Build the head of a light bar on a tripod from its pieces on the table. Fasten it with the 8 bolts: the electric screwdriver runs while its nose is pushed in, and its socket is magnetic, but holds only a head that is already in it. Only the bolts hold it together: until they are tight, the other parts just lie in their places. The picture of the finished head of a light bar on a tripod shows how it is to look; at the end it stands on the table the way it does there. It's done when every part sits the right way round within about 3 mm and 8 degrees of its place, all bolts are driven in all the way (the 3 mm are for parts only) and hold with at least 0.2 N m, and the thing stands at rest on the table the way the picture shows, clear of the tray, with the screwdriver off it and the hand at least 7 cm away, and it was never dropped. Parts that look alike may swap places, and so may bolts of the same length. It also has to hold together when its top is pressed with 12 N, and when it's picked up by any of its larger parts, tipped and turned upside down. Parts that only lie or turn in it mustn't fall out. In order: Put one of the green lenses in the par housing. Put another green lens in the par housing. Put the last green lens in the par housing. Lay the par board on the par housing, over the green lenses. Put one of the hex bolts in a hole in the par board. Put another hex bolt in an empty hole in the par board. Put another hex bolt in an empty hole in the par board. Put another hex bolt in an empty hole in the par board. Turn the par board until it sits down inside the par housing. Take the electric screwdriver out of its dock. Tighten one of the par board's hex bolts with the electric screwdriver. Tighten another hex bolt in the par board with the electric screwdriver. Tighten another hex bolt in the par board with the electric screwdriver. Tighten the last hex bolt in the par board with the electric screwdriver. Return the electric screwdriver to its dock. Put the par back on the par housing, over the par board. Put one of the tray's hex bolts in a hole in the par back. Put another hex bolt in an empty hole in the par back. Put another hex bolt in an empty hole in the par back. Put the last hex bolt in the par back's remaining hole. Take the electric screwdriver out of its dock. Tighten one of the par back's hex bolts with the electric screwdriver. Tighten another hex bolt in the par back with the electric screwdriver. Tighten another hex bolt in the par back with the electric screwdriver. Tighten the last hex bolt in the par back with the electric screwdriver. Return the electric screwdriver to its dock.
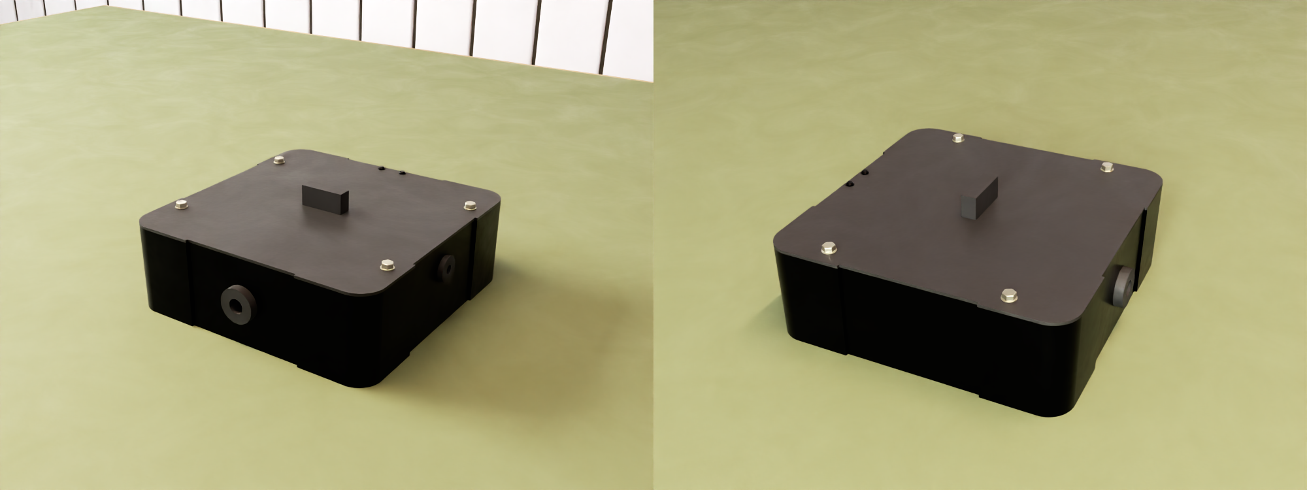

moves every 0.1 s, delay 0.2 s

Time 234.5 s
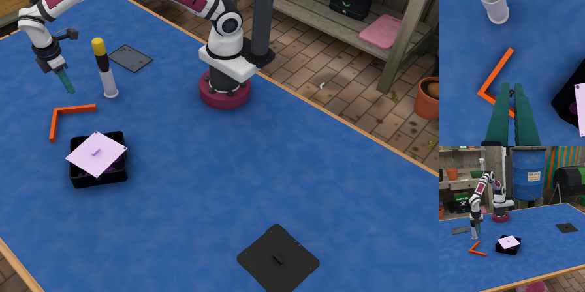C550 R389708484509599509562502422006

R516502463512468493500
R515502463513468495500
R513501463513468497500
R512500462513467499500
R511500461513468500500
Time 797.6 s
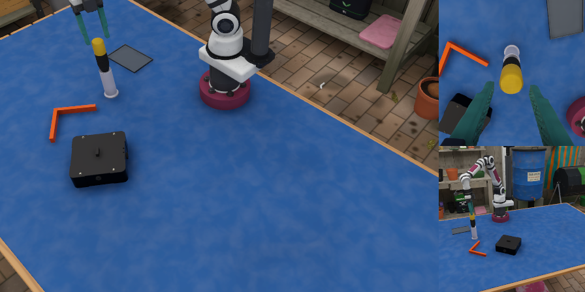C550 R408683511504600493584501555050

hold
hold
hold
hold
hold
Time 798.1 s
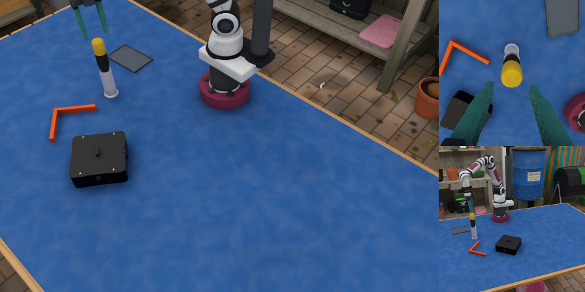C550 R408679511504600493584500555050

hold
hold
hold
hold
hold
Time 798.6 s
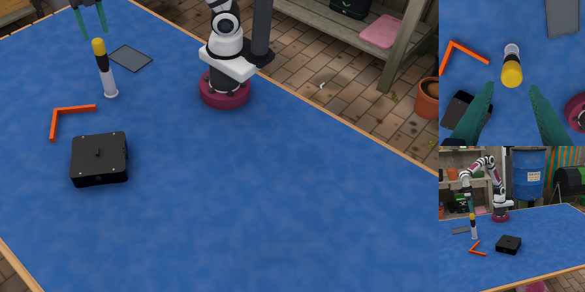C550 R408679511504600493584500555050

done
